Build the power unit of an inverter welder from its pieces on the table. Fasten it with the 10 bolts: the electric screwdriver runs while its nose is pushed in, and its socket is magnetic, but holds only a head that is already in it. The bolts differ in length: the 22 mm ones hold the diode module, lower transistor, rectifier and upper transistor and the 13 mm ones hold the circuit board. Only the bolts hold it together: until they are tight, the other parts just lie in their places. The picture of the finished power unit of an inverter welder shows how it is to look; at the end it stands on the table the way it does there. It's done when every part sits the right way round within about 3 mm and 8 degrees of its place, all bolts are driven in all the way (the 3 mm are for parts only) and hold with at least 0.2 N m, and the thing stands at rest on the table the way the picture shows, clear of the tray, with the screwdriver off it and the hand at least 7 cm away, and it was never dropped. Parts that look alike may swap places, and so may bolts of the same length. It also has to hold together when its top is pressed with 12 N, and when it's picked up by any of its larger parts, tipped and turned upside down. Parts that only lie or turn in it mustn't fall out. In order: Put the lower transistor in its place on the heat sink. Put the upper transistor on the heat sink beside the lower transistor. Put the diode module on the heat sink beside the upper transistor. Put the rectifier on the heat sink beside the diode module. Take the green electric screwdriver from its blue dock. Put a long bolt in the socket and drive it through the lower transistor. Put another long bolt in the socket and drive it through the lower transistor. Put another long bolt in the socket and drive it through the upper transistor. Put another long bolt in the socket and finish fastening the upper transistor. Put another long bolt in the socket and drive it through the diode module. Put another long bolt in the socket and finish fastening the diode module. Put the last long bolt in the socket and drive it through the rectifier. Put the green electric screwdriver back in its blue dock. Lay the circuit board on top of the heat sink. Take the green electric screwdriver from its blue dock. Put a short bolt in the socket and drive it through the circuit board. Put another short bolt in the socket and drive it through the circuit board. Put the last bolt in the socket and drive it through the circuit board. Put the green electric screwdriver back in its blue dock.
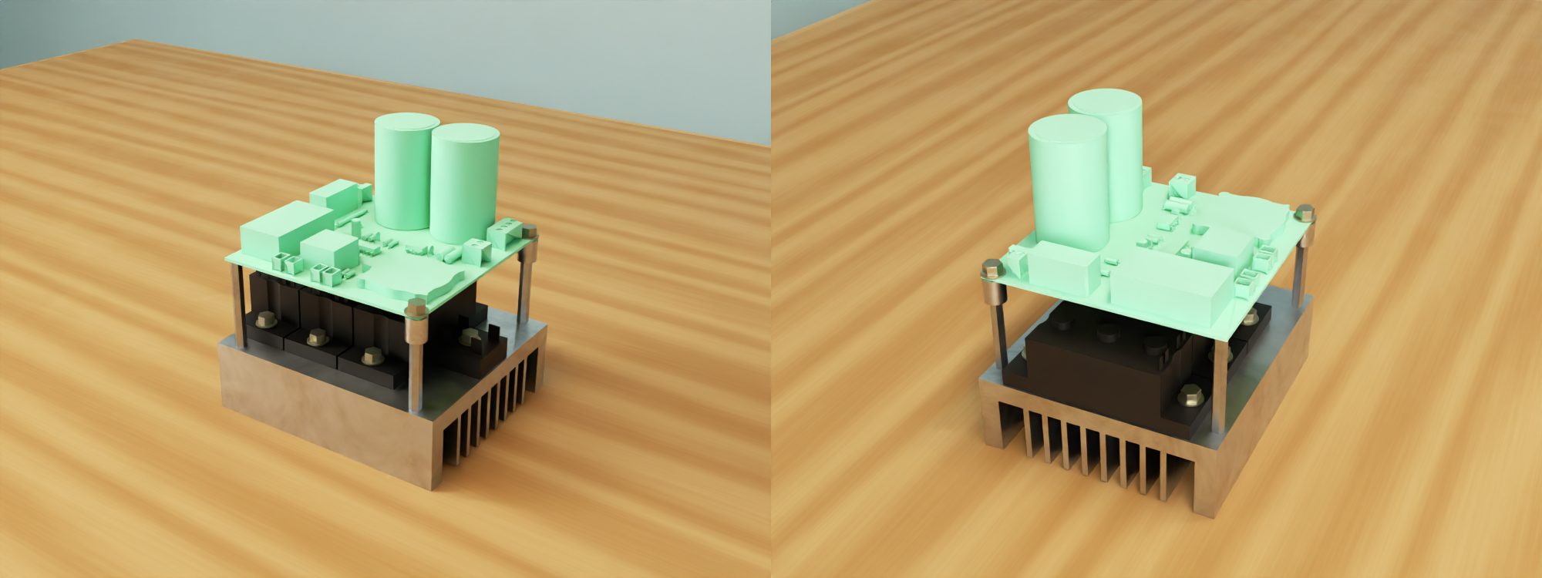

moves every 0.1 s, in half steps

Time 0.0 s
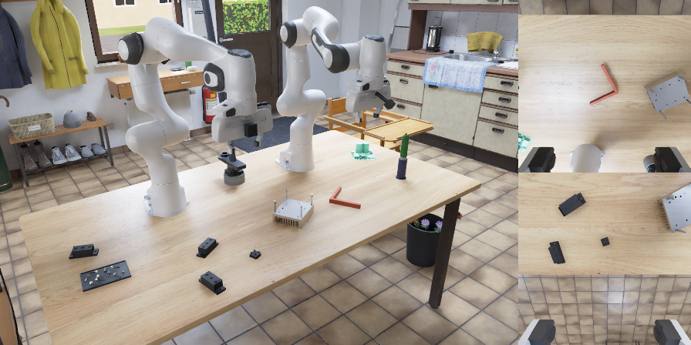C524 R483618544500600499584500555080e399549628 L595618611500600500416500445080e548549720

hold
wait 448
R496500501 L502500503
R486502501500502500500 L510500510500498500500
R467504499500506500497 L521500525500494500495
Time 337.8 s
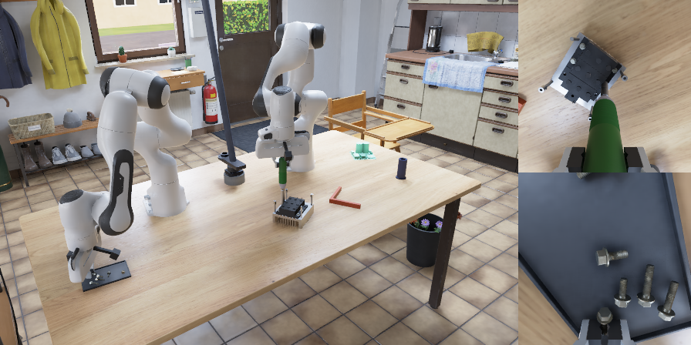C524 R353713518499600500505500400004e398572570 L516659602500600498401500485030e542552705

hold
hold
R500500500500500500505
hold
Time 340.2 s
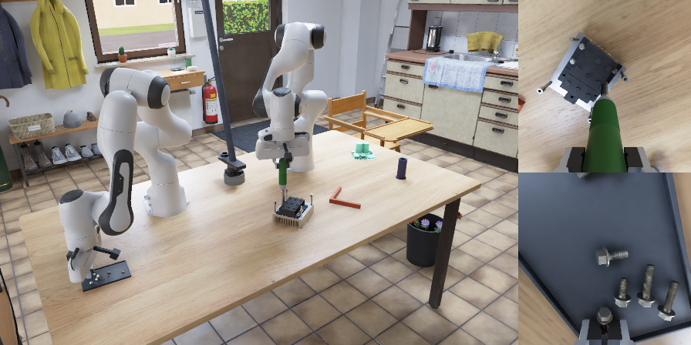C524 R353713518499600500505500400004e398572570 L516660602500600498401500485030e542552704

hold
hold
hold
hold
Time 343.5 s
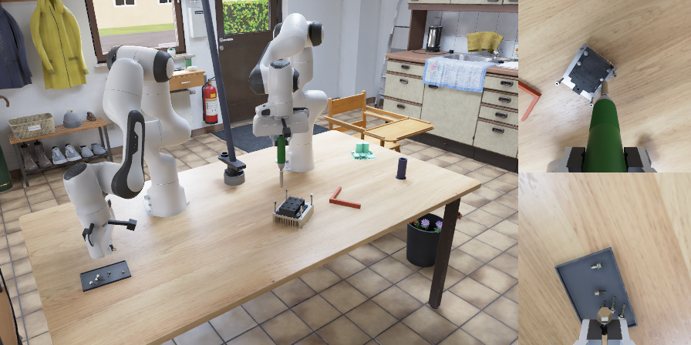C524 R377688515515599506513504401004e399557591 L514633595500600498401500485030e541551710

R604474505503492490500 L482430421500500500500
R603476508503492490500 L477440412
R604482513503492490500 L479454404
R604486515503492490500 L481472404498500501500
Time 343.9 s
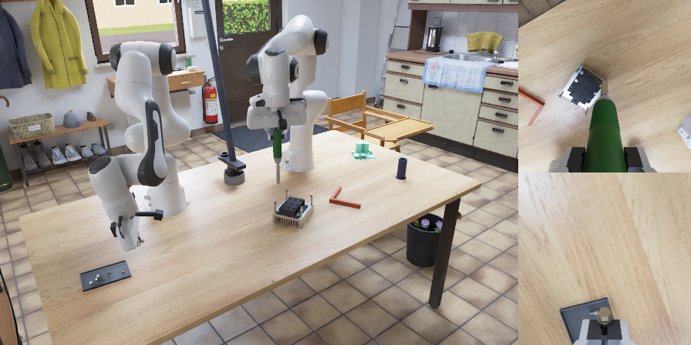C524 R400684518521597509519504402004e400554599 L510622576501600498401500485030e544556694

R604488520503492490500 L482498411
R603488525502492489500 L483518430
R603488531503492488500 L490534460
R602490534505494486500 L495536484
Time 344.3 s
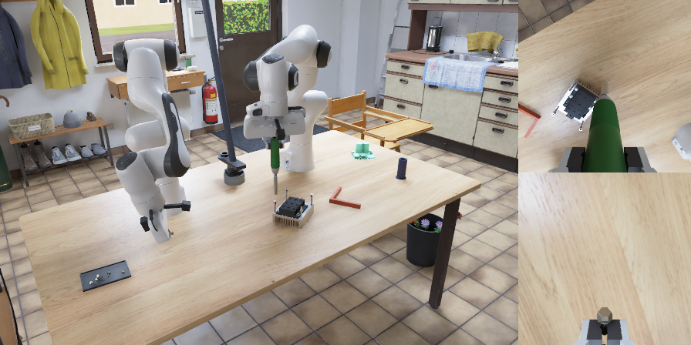C524 R420681523527596511524505403004e402553604 L507625564500600498401500485030e544565679

R599494536504494485500 L498530497
R596498539502494483500 L500520500
R597498540504494482500
R597500543506494481500 L500498500
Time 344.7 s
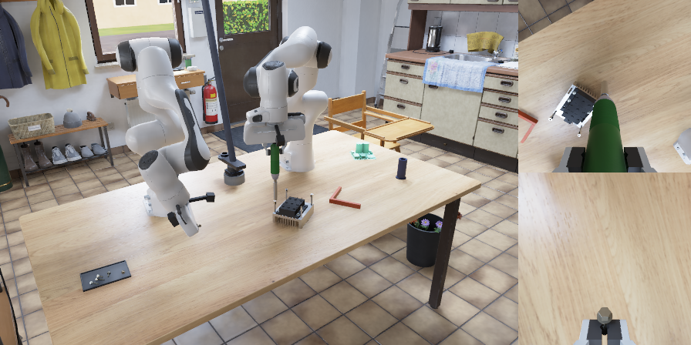C524 R444680532539591516530504405004e404552606 L507630563500600497401500485030e545565678

R598500545508494477500
R596498546508494474500
R596498546510494470500
R596500549511496464500
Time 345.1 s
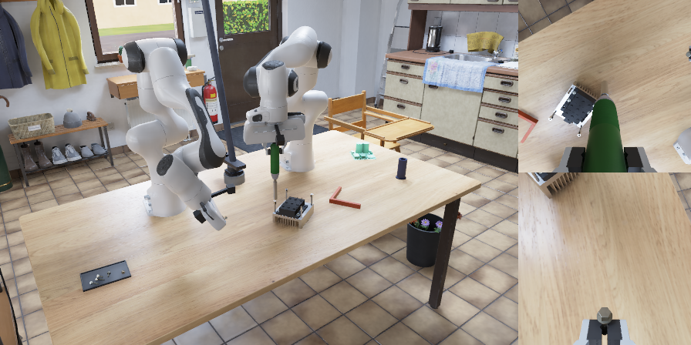C524 R465681542554580524535504406004e409553606 L507630563500600497401500485030e545565678

R595500551513496460500
R595496551515496454500
R595496551519498449500
R595496547520498446500
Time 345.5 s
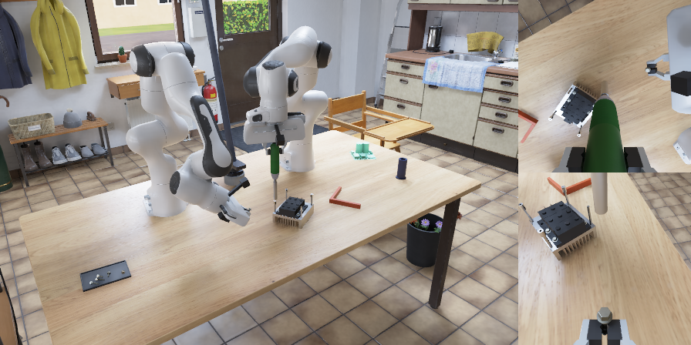C524 R486680554577555533538503408004e416555602 L507630563500600497401500485030e545565678

R595496544520498443500
R587498537518500447500
R573500531515502456500
R555500521512500466500
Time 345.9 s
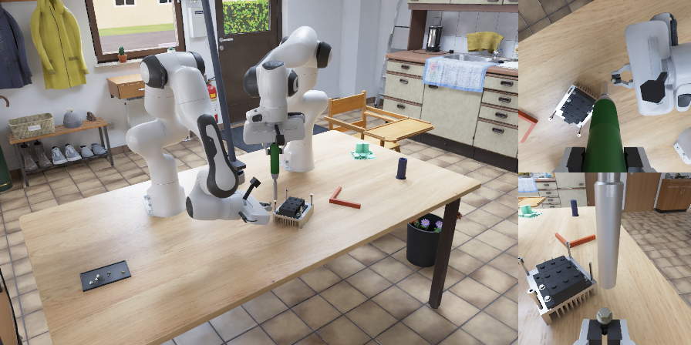C524 R502680562589524539540501408004e425563593 L507630563500600497401500485030e545565678

R534500509509500478500
R517502502504502489500
R506500498
hold
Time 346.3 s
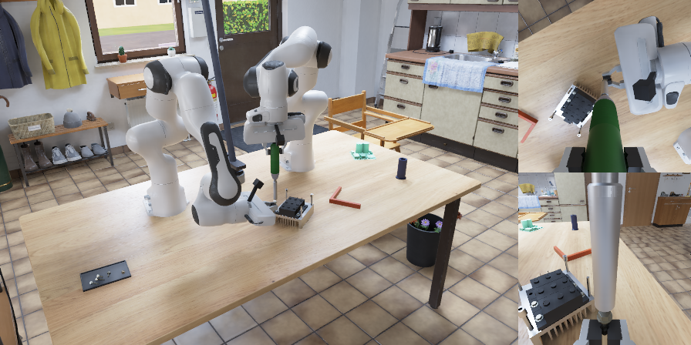C524 R508680563591513539539500408004e429566589 L507630563500600497401500485030e545565678

R500500500
hold
R500500500
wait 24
R500496500
R500490500
R500486500
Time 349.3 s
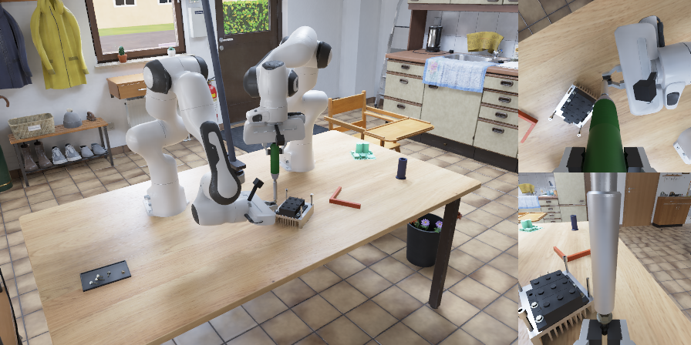C524 R508679563591514539539500408004e428566590 L507630563500600497401500485030e545565678

R500488500
R500488500
R500488500
R499486498 L500502500
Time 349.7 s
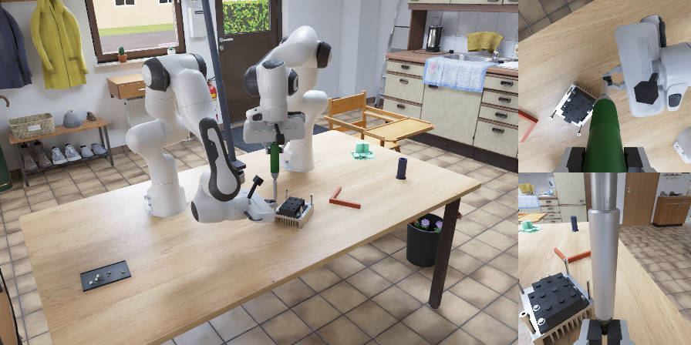C524 R508677563591514539539500408004e427564591 L507629563500600497401500485030e545565678

R500486500
R500488500
R500492500
hold
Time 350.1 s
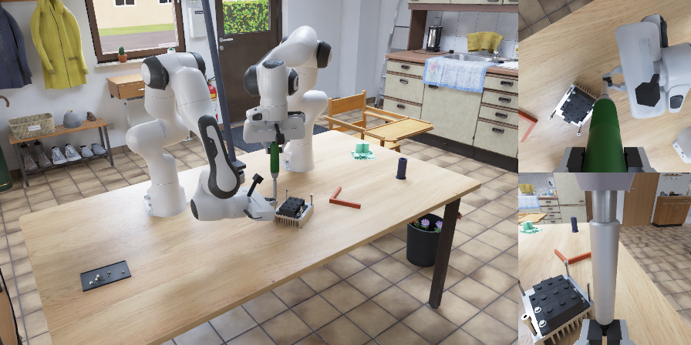C524 R507675563591514539539500408004e426563592 L507629563500600497401499485030e545565678

hold
R502496499
hold
R501498502
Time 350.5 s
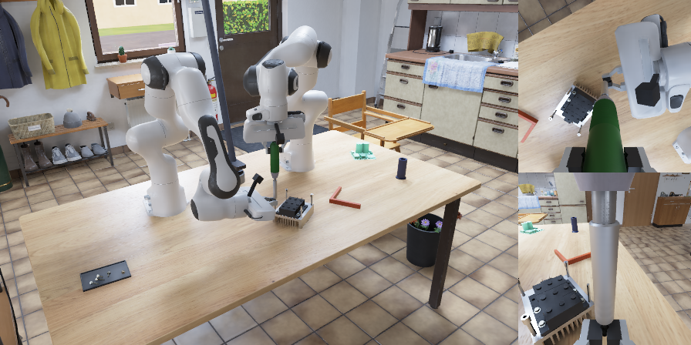C524 R508675563591514539539500408004e426563592 L507629563500600497401500485030e545565678

R500498503
hold
R498496501
hold
R499500498
R500504497
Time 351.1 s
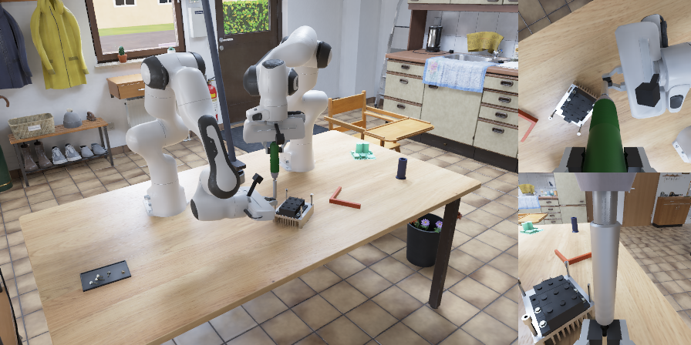C524 R507675563591514539539500408004e426563592 L507629563500600497401499486030e545565678

R502506499
R500504500
hold
hold
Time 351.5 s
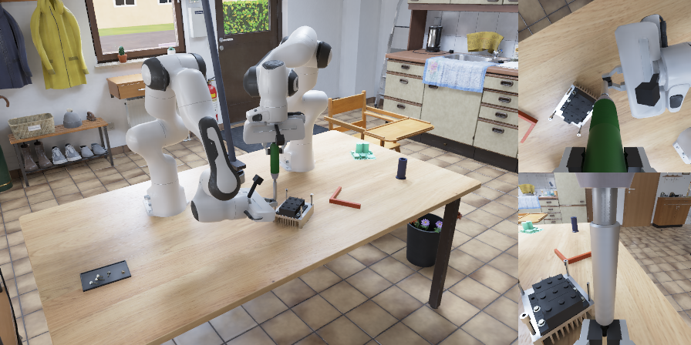C524 R508676563591514539539500408004e427564591 L507630563500600497401499486030e545565678

hold
R500500500
hold
hold
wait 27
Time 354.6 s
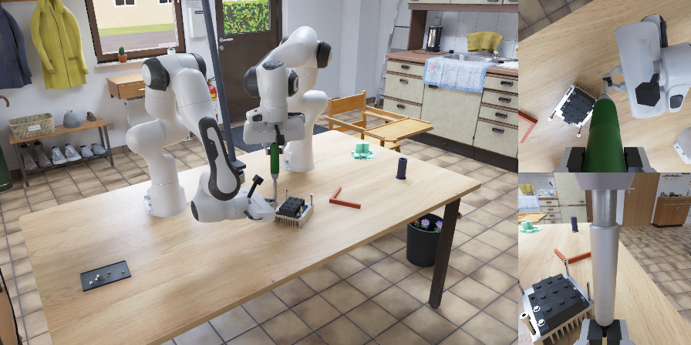C524 R508676563591514539539500408004e427564591 L507630563500600497401499485030e545565678

hold
hold
hold
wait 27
R500500500500500500514
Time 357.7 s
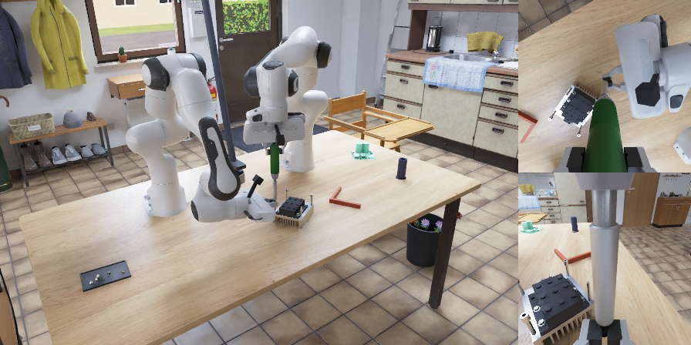C524 R508676563591514539539500408004e427564591 L507630563500600497401499485030e545565678

R500500500500500500509
hold
hold
R496500498
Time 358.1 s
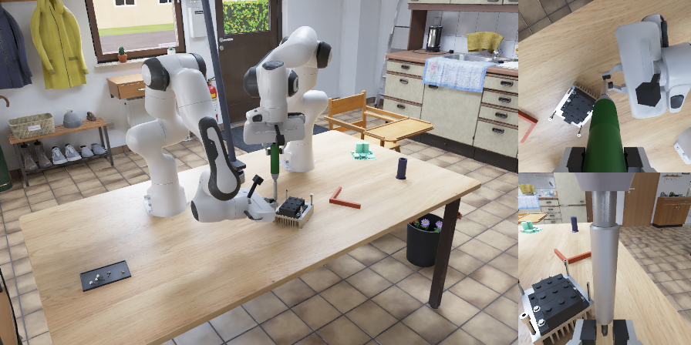C524 R508676563591514539539500408013e427564591 L507630563500600497401500485030e545565678

R486500495
R476500491
R462500486498500501500
R448498477496500501500 L502498503
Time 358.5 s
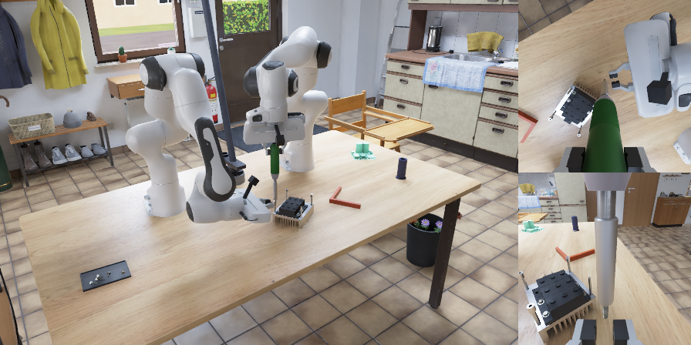C524 R504676562591514539539500408013e425563591 L507630563500600497401500485030e545565678

R429496468490498500500 L508496511
R416496460486498501500 L518494521
R407496459482496503500e471490501 L533492541
R405496459480496503500 L547492557
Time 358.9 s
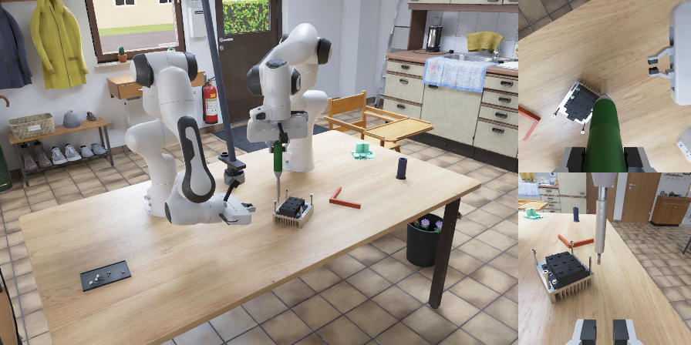C524 R485675554590519538540491409013e418561590 L511630568500600497401500485030e545561684

R403494457477494502500 L556492573
R398498456472494503500 L562496581
R395498456468492504500 L565500581
R392498458466490505500 L567510580
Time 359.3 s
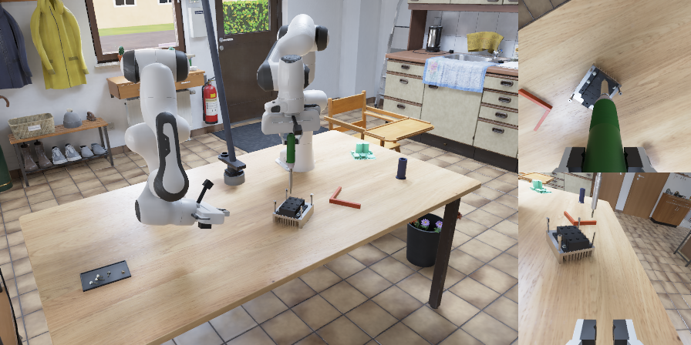C524 R466675545589527537543476413013e411559590 L522629582500600496401499486030e544553702

R396496460466488505500 L564524577
R399494461462488506500 L557540570
R397496459459486505500 L541556552
R396498460458482507500 L525564534
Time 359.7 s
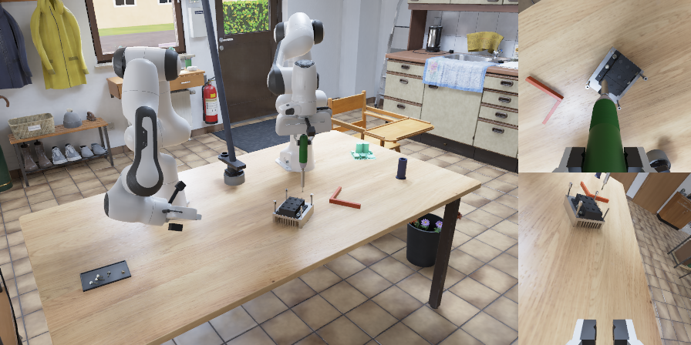C524 R441673535584541535553453429013e404558592 L536638599500600496401499485030e542550715

R395502463454478509500 L512560516
R395500463452476509500 L505546504
R393502463450472510500 L502532499
R393504463448468511500 L499520498
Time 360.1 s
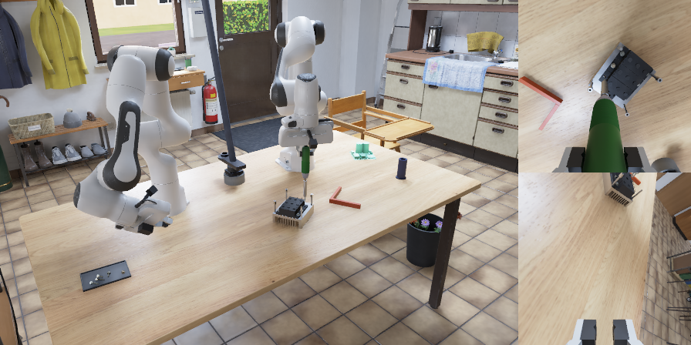C524 R418674528575558532566436461013e399557592 L538649601500600497401500485030e543550712

R395508463447462512500 L499508498
R397512462446458515500 L500502500
R395512463445452516500
R394514464444448519500
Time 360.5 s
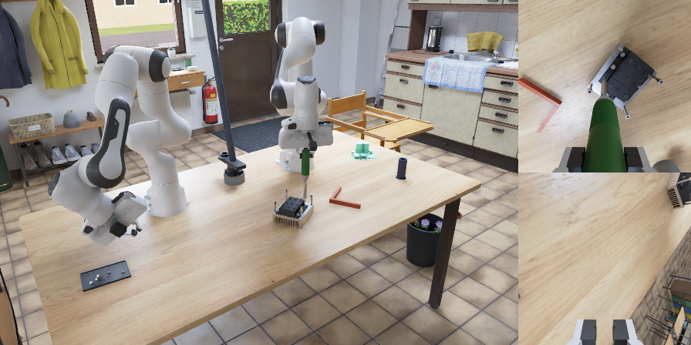C524 R395675520559576526577437511013e396557592 L537650601500600497401500485030e543551711

R395518466445442520500
R402522468448438524500
R409526471453434527500
R416532470459432528500
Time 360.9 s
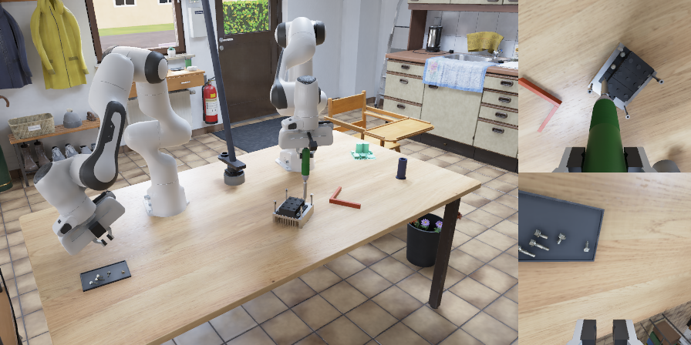C524 R374680513536592515566463565013e395558590 L537650601500600497401500485030e543550711

R423540473463430530500
R431550477468430531500e512518469
R444562482474434532500
R460570487480444527500
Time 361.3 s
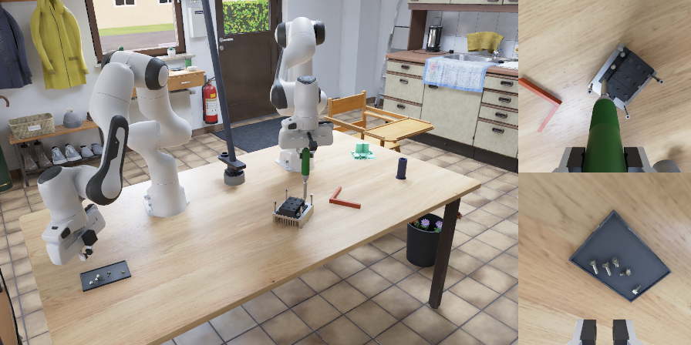C524 R358690508510599504528493596013e396562583 L537650601500600497401500485030e543550711

R478570491487462520500
R492562496494478512500
R502546499498490507500
R502528499
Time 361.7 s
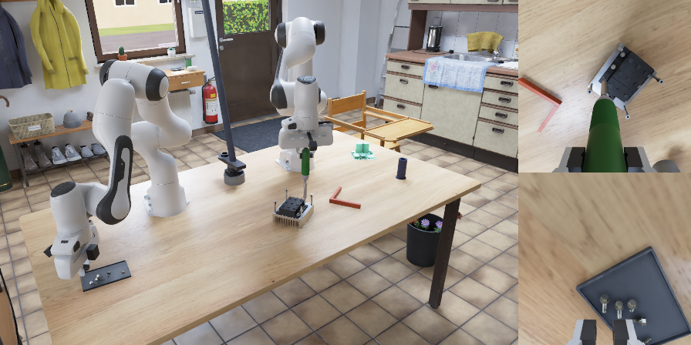C524 R355702507500600500508500600013e397568575 L537650601500600497401500485030e543550711

hold
R500504500
hold
hold
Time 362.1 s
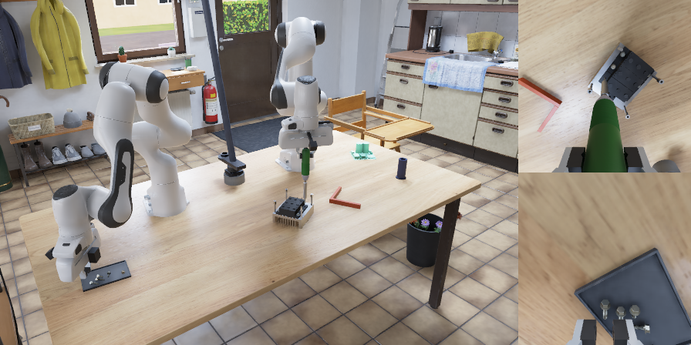C524 R356704507499600499508501600013e397569574 L537650601500600497401500485030e543550711

hold
hold
hold
hold
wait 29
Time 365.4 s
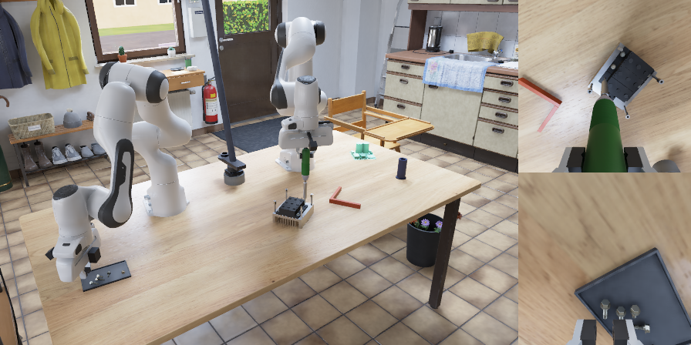C524 R356704507499600499508501600013e397569574 L537650601500600497401500485030e543550711

hold
hold
hold
hold
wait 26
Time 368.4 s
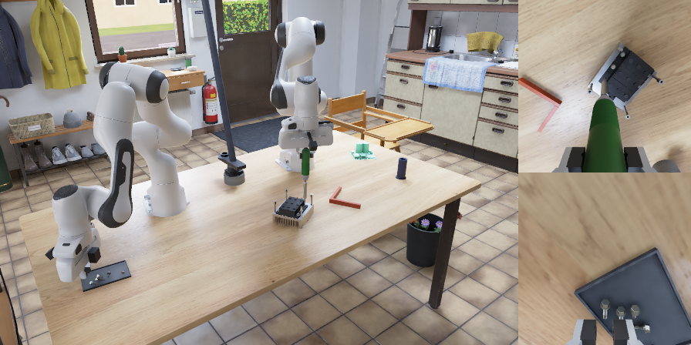C524 R356704507499600499508501600013e397569574 L537650601500600497401500485030e543550711

hold
hold
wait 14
R501504502500502500504 L500500500
R504512502 L499506498
